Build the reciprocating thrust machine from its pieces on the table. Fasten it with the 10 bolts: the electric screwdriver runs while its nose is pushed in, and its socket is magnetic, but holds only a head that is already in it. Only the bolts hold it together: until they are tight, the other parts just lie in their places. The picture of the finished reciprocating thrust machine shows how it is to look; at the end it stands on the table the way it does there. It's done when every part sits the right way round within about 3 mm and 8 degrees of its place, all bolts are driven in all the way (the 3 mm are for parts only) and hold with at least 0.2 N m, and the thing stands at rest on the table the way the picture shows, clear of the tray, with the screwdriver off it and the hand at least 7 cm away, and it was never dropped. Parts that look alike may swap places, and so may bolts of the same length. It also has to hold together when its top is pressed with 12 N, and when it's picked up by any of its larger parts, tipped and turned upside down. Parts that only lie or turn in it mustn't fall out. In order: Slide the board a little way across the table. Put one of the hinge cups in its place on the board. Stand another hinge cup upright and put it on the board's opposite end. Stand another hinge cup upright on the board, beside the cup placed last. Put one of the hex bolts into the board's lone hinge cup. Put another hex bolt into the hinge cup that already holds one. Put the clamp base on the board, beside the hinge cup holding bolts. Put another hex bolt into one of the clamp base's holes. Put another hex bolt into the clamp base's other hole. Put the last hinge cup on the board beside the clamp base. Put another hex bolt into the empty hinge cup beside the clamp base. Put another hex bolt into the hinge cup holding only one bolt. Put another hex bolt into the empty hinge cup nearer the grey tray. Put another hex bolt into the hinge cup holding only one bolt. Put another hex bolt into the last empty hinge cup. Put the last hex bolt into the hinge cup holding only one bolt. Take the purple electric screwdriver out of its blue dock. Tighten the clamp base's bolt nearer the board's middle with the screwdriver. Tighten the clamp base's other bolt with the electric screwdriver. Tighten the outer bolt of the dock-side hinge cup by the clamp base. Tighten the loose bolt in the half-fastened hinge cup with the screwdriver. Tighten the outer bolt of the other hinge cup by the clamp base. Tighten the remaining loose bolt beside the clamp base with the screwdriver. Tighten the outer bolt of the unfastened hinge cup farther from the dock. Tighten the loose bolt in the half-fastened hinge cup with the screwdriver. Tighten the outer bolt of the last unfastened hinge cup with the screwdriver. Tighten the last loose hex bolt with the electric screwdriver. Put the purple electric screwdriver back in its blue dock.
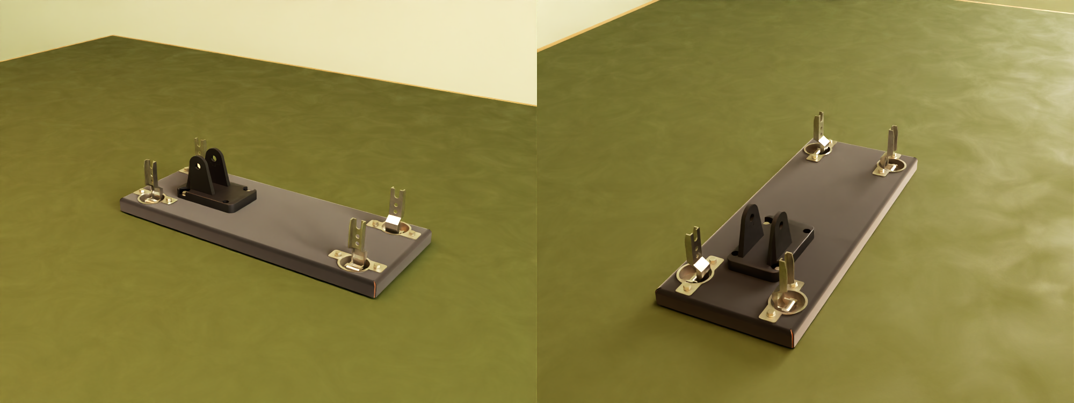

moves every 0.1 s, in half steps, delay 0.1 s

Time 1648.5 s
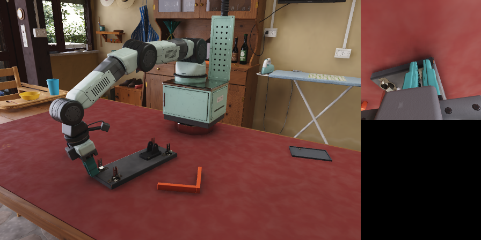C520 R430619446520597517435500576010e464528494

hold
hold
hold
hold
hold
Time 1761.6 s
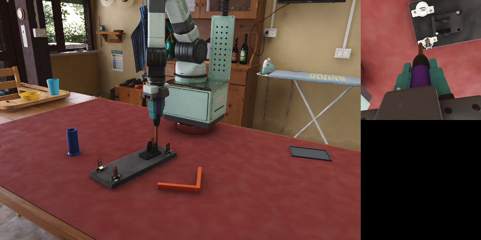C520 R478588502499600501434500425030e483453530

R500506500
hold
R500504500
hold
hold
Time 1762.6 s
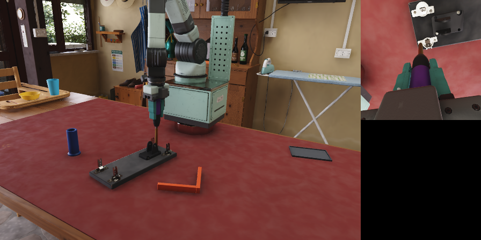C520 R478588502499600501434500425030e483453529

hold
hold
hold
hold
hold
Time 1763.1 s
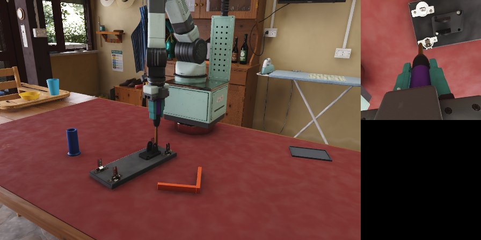C520 R478588502499600501434500425030e483453529

hold
hold
R500506500
hold
hold
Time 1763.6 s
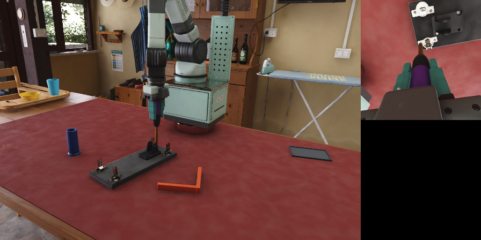C520 R478588502499600501434500425030e483453529

hold
hold
hold
hold
hold
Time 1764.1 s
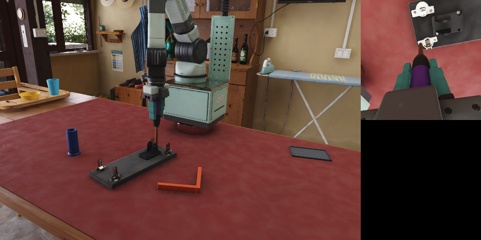C520 R478588502499600501434500425030e483453529

hold
hold
R500504500
hold
hold
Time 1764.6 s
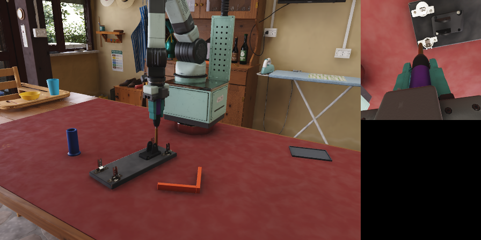C520 R478588502499600501434500425030e483453529

R500506500
hold
hold
hold
hold
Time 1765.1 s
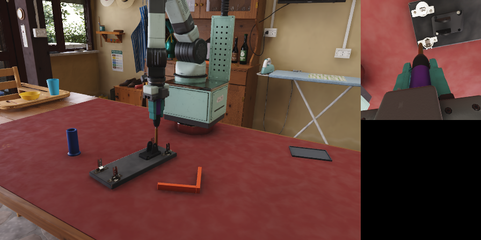C520 R478588502499600501434500425030e483453529

hold
hold
hold
hold
hold
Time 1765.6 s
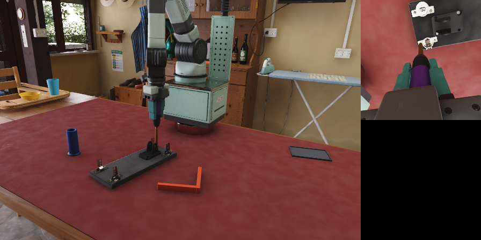C520 R478588502499600501434500425030e483453529

R500502500
R498498499499500497500
R497494501
R500494500
R501496498498500499500
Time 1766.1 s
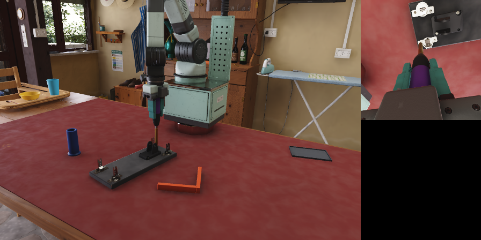C520 R478588502500600501434501425030e481453531

hold
hold
R500500500
R500502500
R501504498
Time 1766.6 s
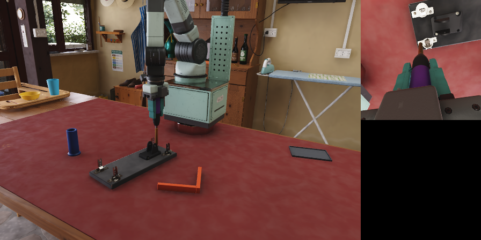C520 R478587502501600500434501425030e481453531

hold
hold
R500502500
hold
hold
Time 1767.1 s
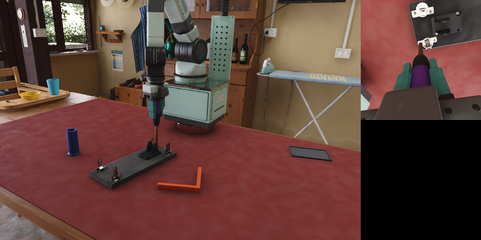C520 R478588502500600501434501424030e482453530

hold
hold
hold
hold
R500500500
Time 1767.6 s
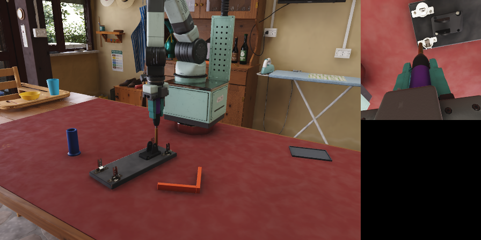C520 R478588502500600501434501424030e482453530

R500496500
R502496501498500499500
R503496499
hold
R501500498
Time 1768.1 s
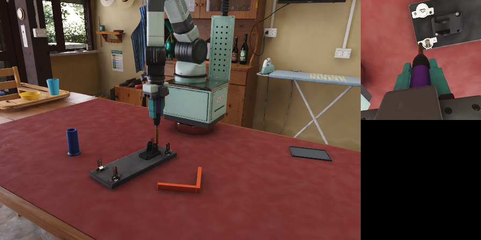C520 R478587502501600500434500424030e481452531

R501502498
R501504498
hold
hold
hold
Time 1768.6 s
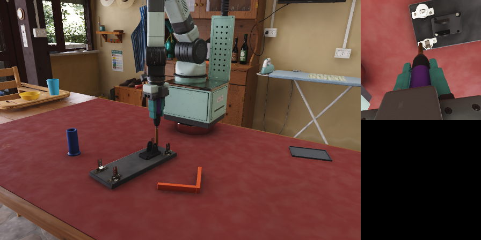C520 R478587501500600501435501424030e482453531

hold
hold
hold
hold
hold
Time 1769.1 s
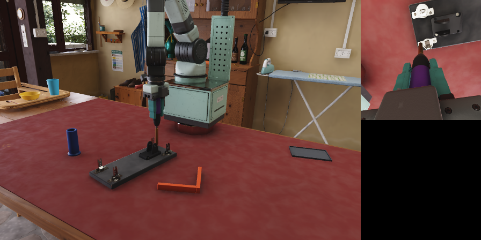C520 R478587501500600501435501424030e482453531

hold
R500502500
R500500500
R500498500
R499498502
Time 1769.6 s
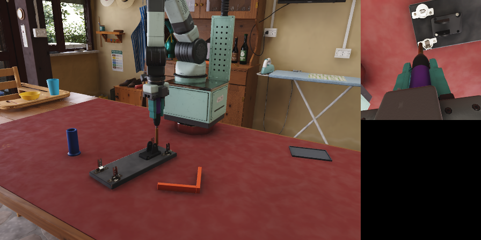C520 R478587501501600500435501424030e482453531

R497496503
hold
R500500500
R500504500
R500504500
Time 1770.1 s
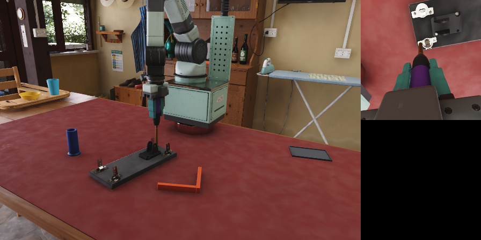C520 R478587502501600500435501424030e481452531

hold
hold
hold
hold
hold
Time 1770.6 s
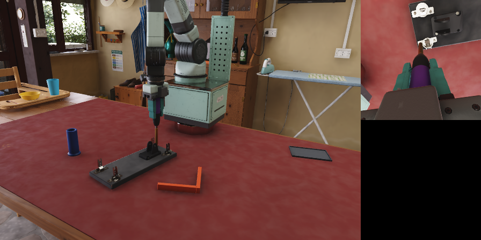C520 R478587502501600501435501424030e481453531

hold
hold
hold
hold
R500500500
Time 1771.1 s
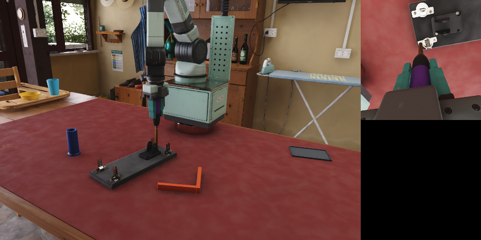C520 R478587502501600501435501424030e481453531

R500498500
R501496498
hold
R501496498
R501498498
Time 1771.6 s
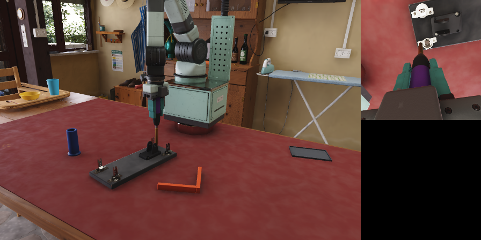C520 R478587501501600500434500424030e481452531

R500500500
R500504500
hold
R500502500
hold
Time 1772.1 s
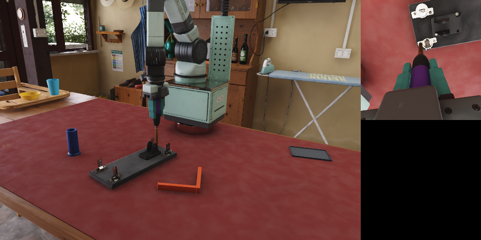C520 R478587501501600500435501424030e481453531

hold
hold
hold
hold
hold
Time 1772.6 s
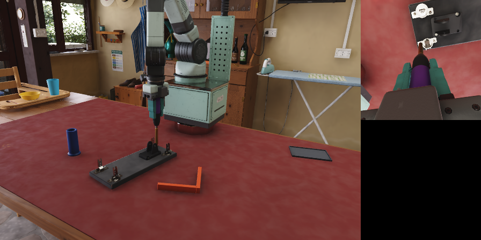C520 R478587501501600500435501424030e481453531

hold
hold
R500500500
R501498498
R500496500
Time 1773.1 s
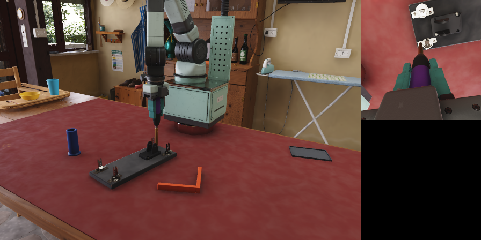C520 R478587501501600500434501424030e481453531

R501496503
hold
R499500502
R500502500
R500504500
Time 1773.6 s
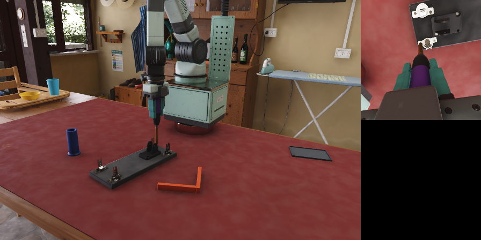C520 R478587502501600500435500424030e481452531

hold
R500502500
hold
hold
hold
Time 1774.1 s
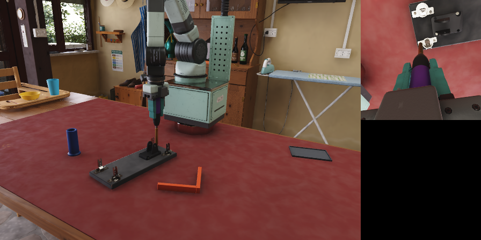C520 R478587502500600500435500424030e482453531

hold
hold
hold
hold
R500500500
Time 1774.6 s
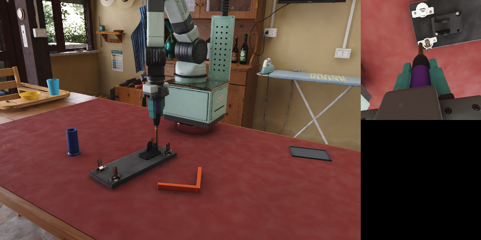C520 R478587502500600500435500424030e482453531

R501498498
R501496498
R503496497
hold
hold
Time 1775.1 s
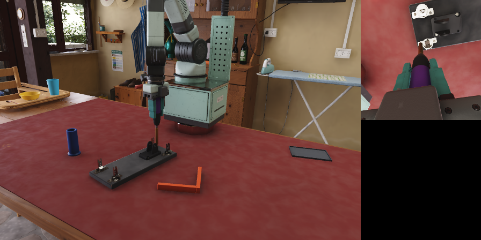C520 R478587501501600500434500424030e481452531

R500500500
R500502500
R500502500
hold
R500502500
